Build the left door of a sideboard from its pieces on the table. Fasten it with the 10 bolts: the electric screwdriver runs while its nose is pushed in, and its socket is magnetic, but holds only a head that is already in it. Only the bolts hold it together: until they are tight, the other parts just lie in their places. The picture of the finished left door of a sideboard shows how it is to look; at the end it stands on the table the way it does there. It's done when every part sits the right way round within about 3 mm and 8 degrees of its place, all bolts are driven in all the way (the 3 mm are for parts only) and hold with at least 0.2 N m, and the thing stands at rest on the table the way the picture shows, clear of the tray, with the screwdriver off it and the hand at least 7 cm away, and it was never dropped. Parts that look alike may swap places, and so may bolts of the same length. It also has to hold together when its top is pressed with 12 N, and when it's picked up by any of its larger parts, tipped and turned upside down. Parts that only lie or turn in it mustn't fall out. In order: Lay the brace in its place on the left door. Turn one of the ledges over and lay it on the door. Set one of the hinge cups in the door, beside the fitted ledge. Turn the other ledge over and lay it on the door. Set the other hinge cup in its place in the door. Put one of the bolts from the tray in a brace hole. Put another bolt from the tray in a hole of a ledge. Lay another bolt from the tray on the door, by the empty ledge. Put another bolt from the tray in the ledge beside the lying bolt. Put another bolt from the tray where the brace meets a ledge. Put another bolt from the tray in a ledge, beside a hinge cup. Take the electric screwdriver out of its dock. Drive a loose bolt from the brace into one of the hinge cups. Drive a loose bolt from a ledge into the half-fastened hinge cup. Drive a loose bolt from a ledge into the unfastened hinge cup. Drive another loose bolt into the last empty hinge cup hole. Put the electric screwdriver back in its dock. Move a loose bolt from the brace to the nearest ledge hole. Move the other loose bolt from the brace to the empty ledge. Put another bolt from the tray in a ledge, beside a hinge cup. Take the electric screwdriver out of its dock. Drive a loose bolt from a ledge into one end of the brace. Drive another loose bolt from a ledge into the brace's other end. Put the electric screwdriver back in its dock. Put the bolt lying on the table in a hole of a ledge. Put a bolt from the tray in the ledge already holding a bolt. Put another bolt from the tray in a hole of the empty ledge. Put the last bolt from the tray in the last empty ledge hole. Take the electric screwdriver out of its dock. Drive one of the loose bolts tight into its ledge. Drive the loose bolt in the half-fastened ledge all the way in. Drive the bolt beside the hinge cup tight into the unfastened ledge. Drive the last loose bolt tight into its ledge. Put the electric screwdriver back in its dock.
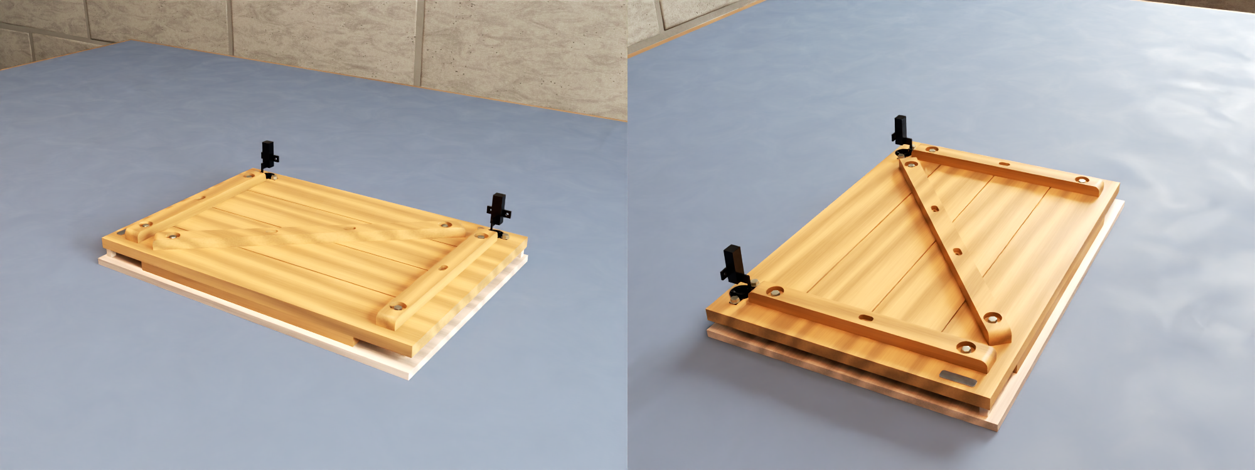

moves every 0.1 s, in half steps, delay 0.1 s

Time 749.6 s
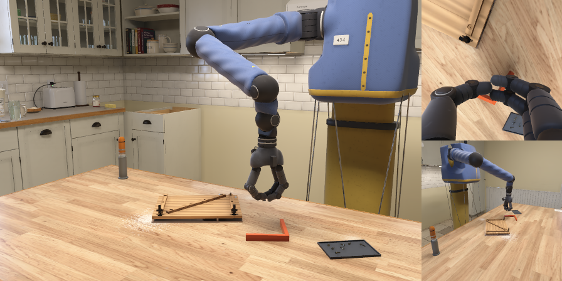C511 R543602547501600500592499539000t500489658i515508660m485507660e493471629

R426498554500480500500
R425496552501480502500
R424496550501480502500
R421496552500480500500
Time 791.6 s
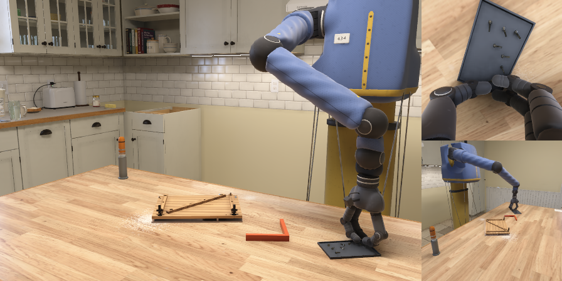C511 R614624513500600500459500591000t500488659i515509660m485510660e550484582

Rt500501499i500499500m500499500
Rt500503498i500497499m500498499
hold
hold
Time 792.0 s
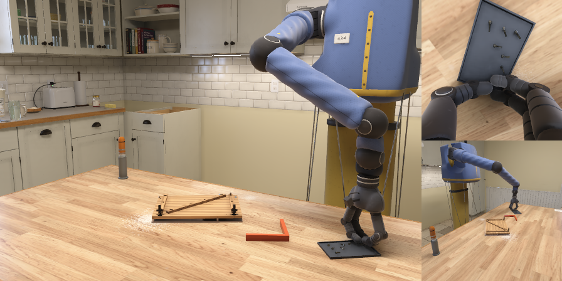C511 R614624513500600500459500591000t500490658i515507660m485508660e550484582

Rt500502499m500498499
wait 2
Rt500501500i500500499m500500499
Rt500496500i500505500m500505500
Rt500492501i500510501m500509501
Rt500491501i500510501m500510501
hold
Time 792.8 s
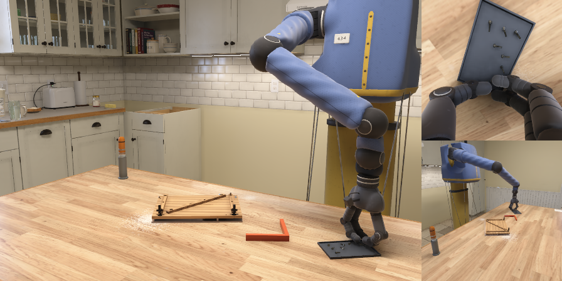C511 R614624513500600500459500591002t500487658i515512660m485512659e550484582

hold
hold
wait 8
R504492503
R504480505
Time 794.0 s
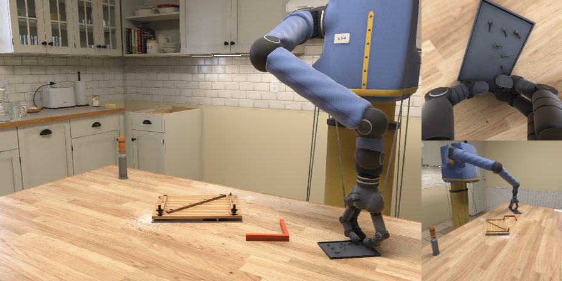C511 R614624513500600500459500591012t500482658i515516660m485517660e550484582

R508472507499500503500
R515472508
R517478507
R512490505
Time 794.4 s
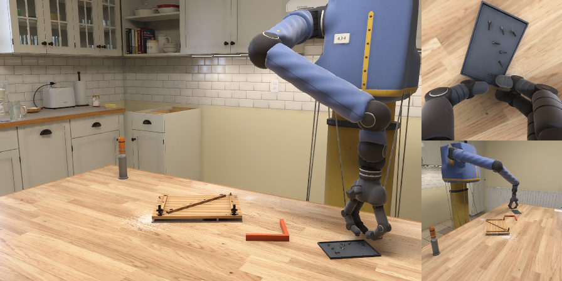C511 R615620514499600500459500591012t500482658i515516660m485517660e549481581

hold
hold
hold
hold
hold
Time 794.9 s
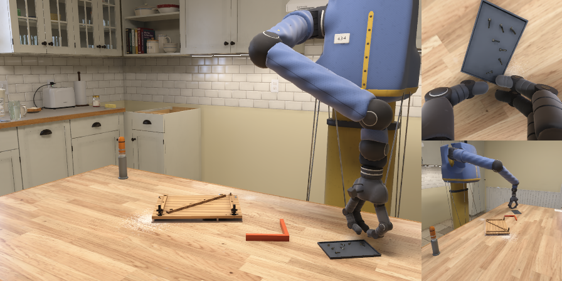C511 R616619514499600500459499591012t500482658i515516660m485517660e549481581

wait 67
R502498499
R496506497
R491512495500502500500
R488516495
R490516494499500498500
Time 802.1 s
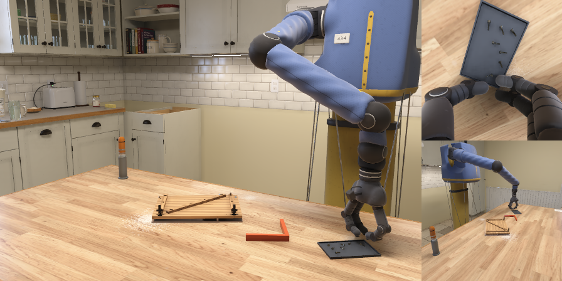C511 R615620514499600500460499592012t500482658i515516660m485517660e549482581

R496514495499500498500
R499510498
hold
hold
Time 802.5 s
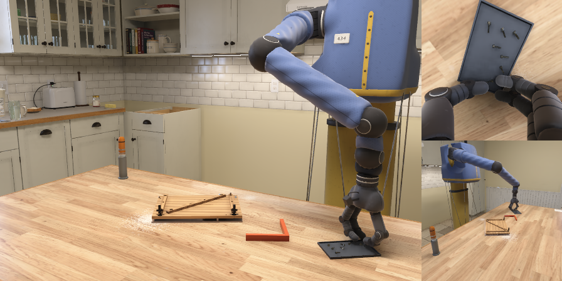C511 R613624513500600500460500592012t500482658i515516660m485517660e549484582

hold
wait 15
R503500501
hold
R503502501
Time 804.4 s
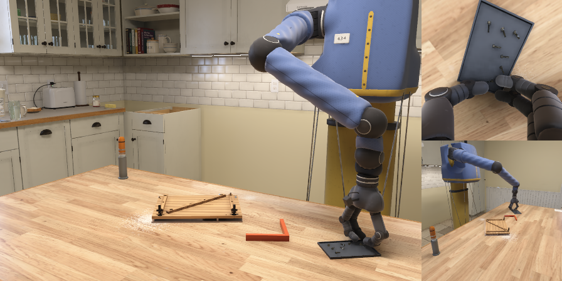C511 R613624513500600500460500592012t500482658i515516660m485517660e549484582

R503502501
R502502504
hold
R503502501
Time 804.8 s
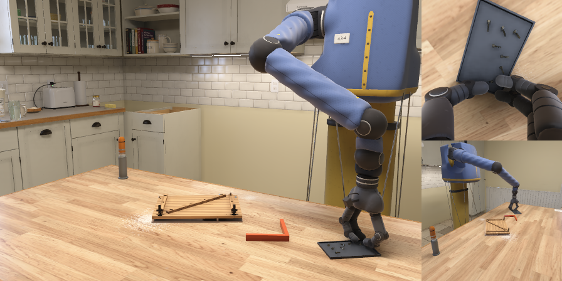C511 R613625513500600500460500592012t500482658i515516660m485517660e549485582

R503504501
R503498501m500500501
Rt500499501
hold
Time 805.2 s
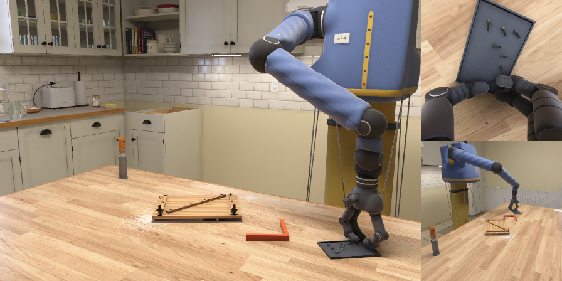C511 R614625513500600500460500592012t500482658i515516660m485516660e549485582

hold
hold
hold
Rm500501501
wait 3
Rm500501502
hold
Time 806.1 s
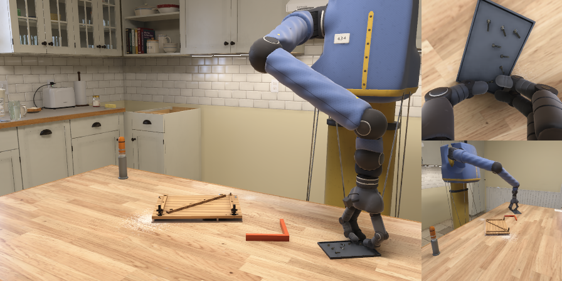C511 R614625513500600500460500592012t500482659i515516660m485516660e549485582

hold
hold
hold
hold
hold
hold
hold
Rm500502501
hold
hold
hold
hold
hold
R503498501
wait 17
R503496501
hold
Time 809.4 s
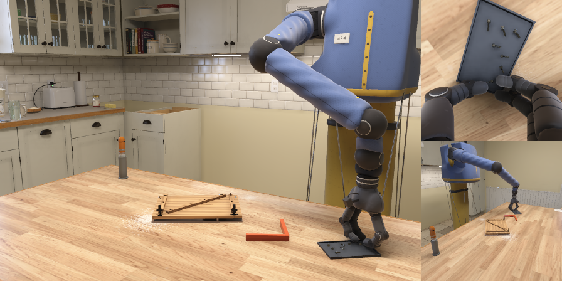C511 R614625513500600500460500592012t500482659i515516660m485517660e549485582

hold
Rm500499499
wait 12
R501500502
hold
hold
R501498502
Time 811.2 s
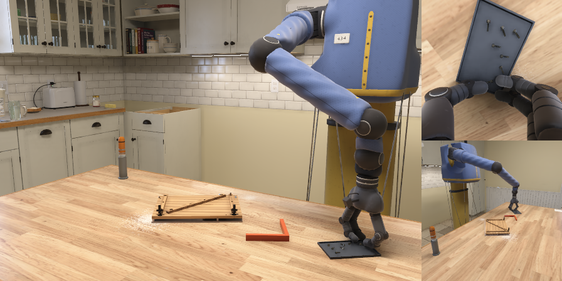C511 R613625513500600500460500592013t500481659i515516660m485517660e549485582

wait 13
Rm500500501
hold
hold
hold
R504500500
hold
hold
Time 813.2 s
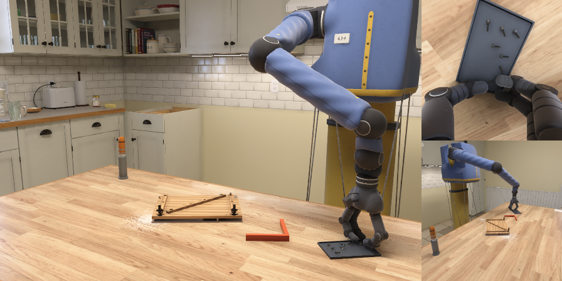C511 R614625513500600500460500592012t500481659i515516660m485516660e549485582

hold
hold
Rm500501500
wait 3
Rt500501500m500501501
hold
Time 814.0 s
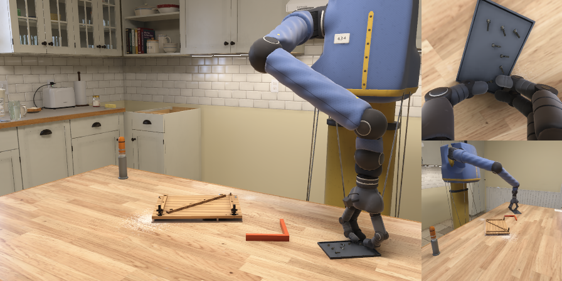C511 R614625513500600500460500592012t500481659i515516660m485516660e549485582

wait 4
Rt500502500i500497500m500499501
Rt500505500i500495500m500496501
Ri500495500m500495500
Rt500504500i500495500m500495500
Rt500504500i500495500m500495500
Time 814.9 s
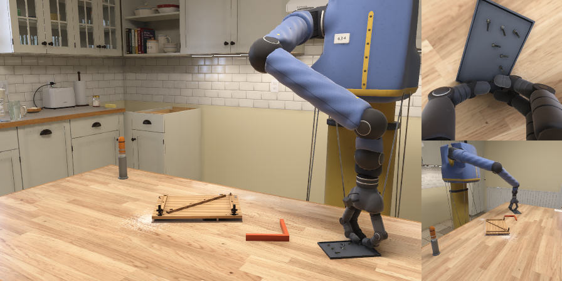C511 R614625513500600500460500592004t500486659i515512660m485513660e549485582

Ri500499500m500495500
Rt500503500
Rt500499500i500498499m500500499
Rt500501499i500495498m500499499
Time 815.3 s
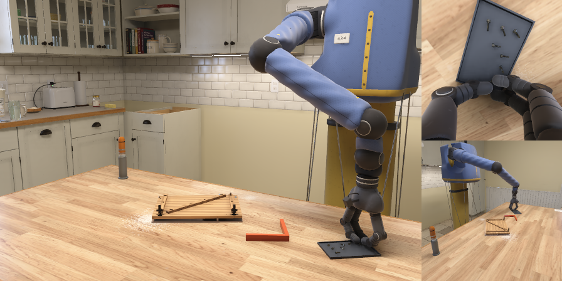C511 R614625513500600500460500592000t500490658i515510661m485508660e549485582

Rt500502498i500495498m500498499
hold
hold
hold
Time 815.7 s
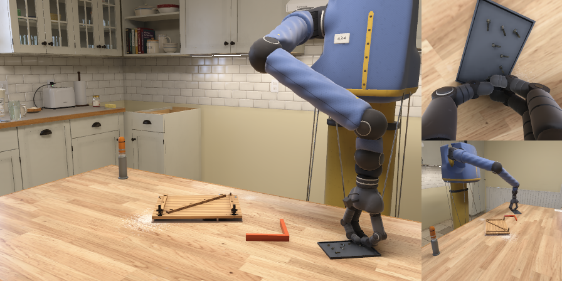C511 R614625513500600500460500592000t500491657i515506659m485506659e549485582

hold
Rm500500499
Rt500496501i500504501m500504501
Rt500492501i500509501m500509501
Rt500491501i500510501m500510501
Rt500494501
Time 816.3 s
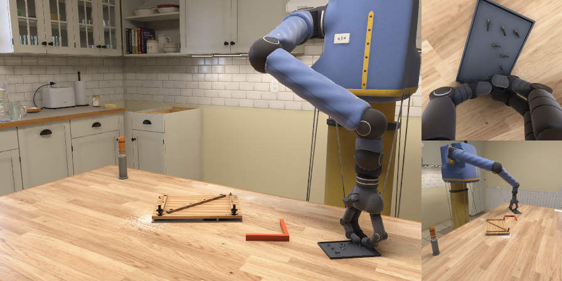C511 R614625513500600500460500592002t500486658i515511660m485511659e549485582

hold
hold
Rm500501501
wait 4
Rm500501501
hold
hold
R503492501
R504480500
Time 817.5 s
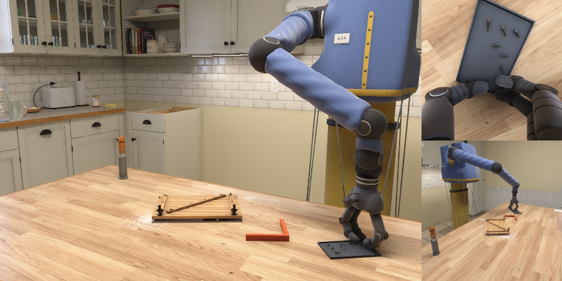C511 R614625513500600500460500592012t500482659i515516660m485516660e549485582

R507470501
R516466506
R521472506
hold
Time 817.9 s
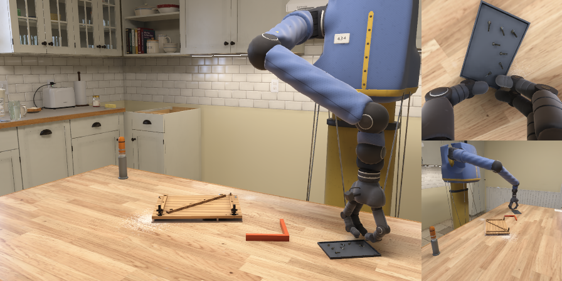C511 R615621513500600500460500592012t500482659i515516660m485517660e548482582

hold
hold
hold
R503496501
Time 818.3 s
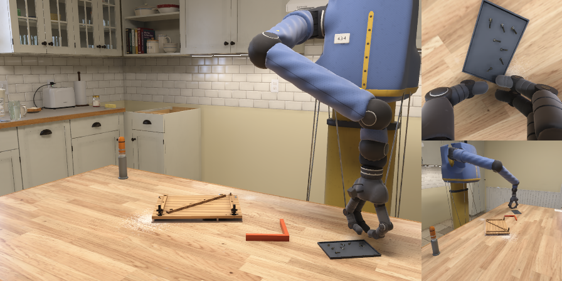C511 R616619514500600500460500592012t500482659i515516660m485517661e548481582

hold
hold
hold
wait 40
R501498502500494500500
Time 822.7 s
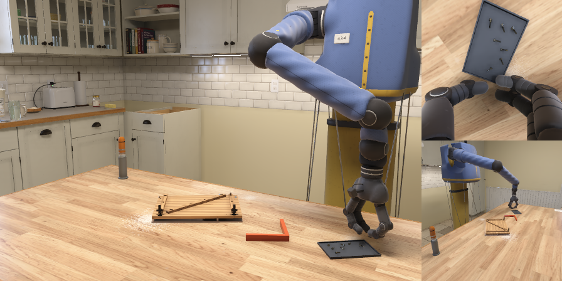C511 R617618514500600500460500592012t500482659i515516660m485517661e548481582

R498500501500488500500
R496500500501480502500
R494498501501472502500
R496496500500472500500
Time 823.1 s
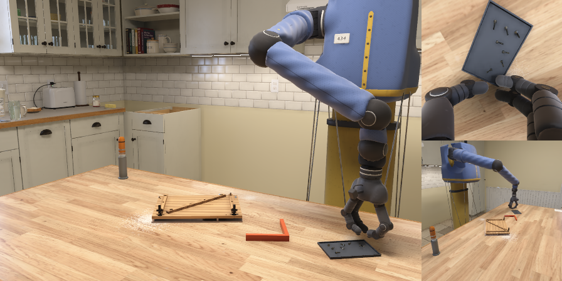C511 R616619514500600500452500588012t500482659i515516660m485517661e549480581

R496496500500478500500
R498498501500486500500
hold
hold
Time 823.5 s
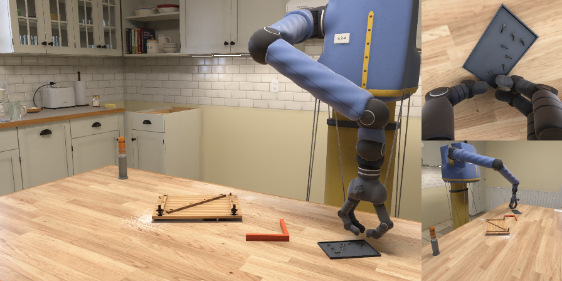C511 R614619514500600500438500578012t500482659i515516660m485517661e549478580

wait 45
R500500500
R496506495
R492514493500498500500
R492518493
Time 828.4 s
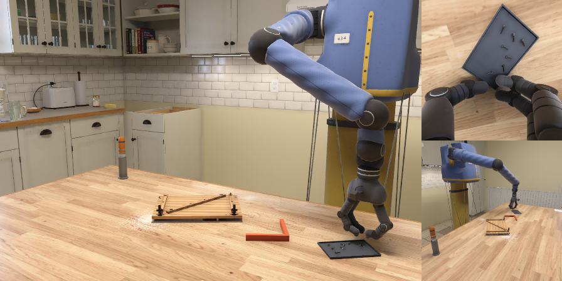C511 R614619513500600500437500578012t500482659i515516660m485517661e549478581

R495518494500498500500
R496514497
R500510500
hold
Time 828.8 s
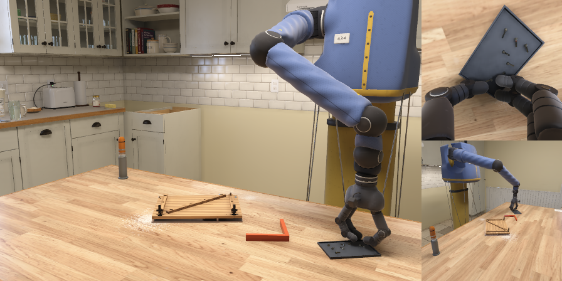C511 R612623512500600501436499577012t500482659i515516660m485517661e550481581

R503500501
hold
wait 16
R503500501
R504502498
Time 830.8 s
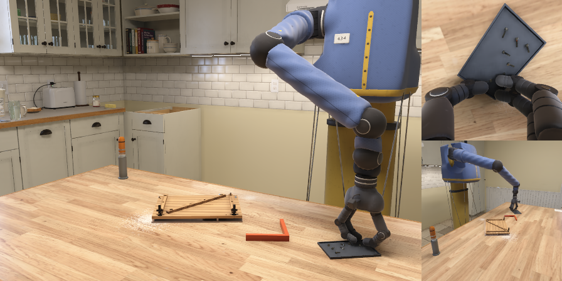C511 R612624512500600501436500577012t500482659i515516660m485517661e550481581

R504502498
R502502499
R503498501
hold
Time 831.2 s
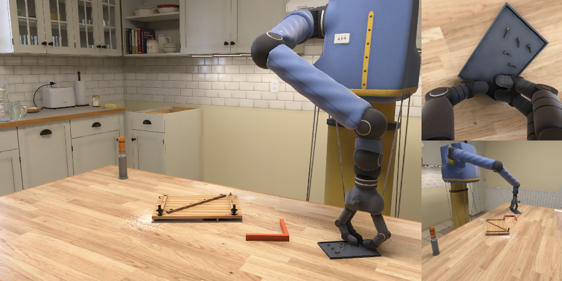C511 R612625512500600501436500577012t500482659i515516660m485517660e551482580

hold
hold
Rm500499500
hold
Rm500499499
hold
hold
Rm500501500
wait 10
Rt500502500i500498500m500499500
R500498500t500505500i500495500m500495500
hold
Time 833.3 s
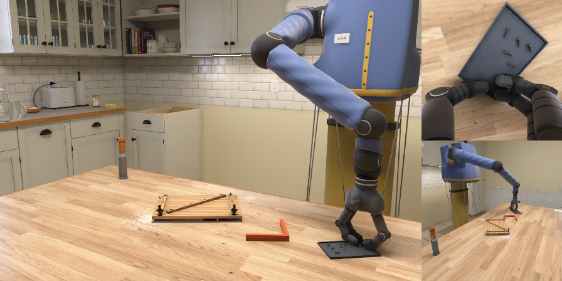C511 R612625512500600501436500577010t500483659i515516660m485516660e551482580

Rt500504500i500495500m500495500
Rt500504500i500495500m500495500
Ri500495500m500495500
Rt500503500i500501500m500496500
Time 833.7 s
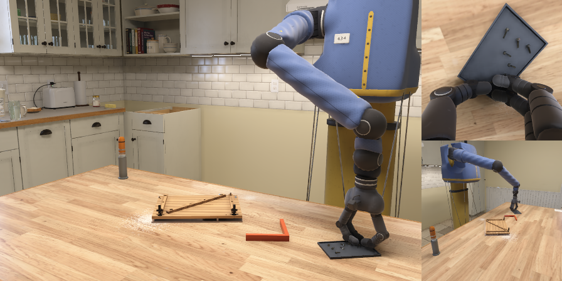C511 R612625512500600500436500577000t500489658i515510660m485510660e550482581

Rt500499500i500499499m500501500
Rt500500499i500498498m500500499
Rt500502499i500495499m500498499
Rt500503499i500496499
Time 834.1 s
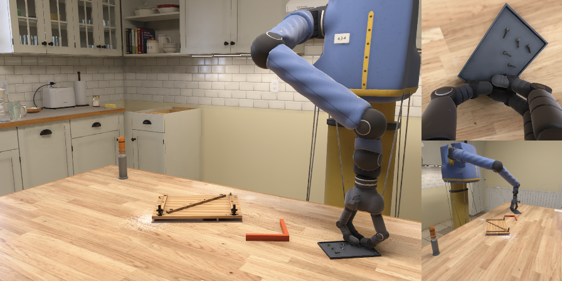C511 R612625511500600501436500577000t500490658i515509660m485508659e550482581

hold
Ri500496498
hold
R503496501t500502499
R503490501t500501499
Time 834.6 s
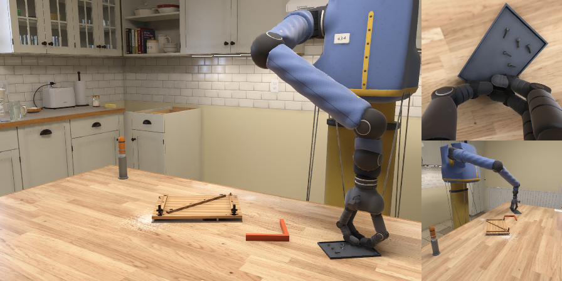C511 R612625511500600500436500577000t500490658i515509661m485506659e550482581

R503484501i500497498
R503480501m500501500
R503482501t500501500
Ri500498499
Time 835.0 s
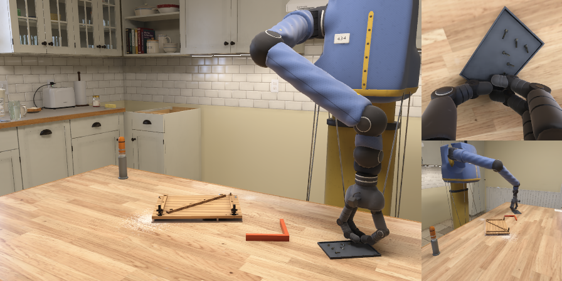C511 R612622512500600500436500577000t500490658i515508660m485506659e550480581

hold
hold
hold
hold
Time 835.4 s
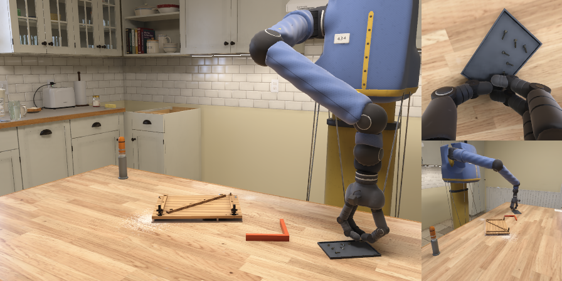C511 R612621512500600500436500577000t500490659i515508660m485507659e549479580

hold
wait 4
R499490503
R496476506
R484468512
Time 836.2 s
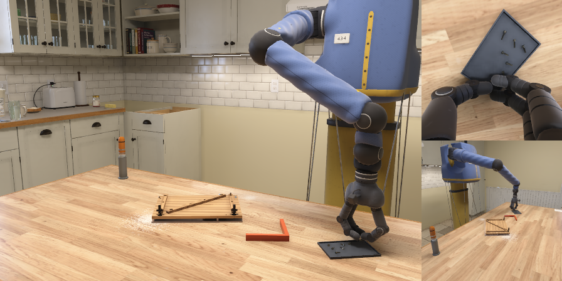C511 R612621512500600501436500577000t500490659i515508660m485507659e549479581

R468470520500506500500
R450472531500512500500
R439466543500514500500
R430464548500516500500t500501499
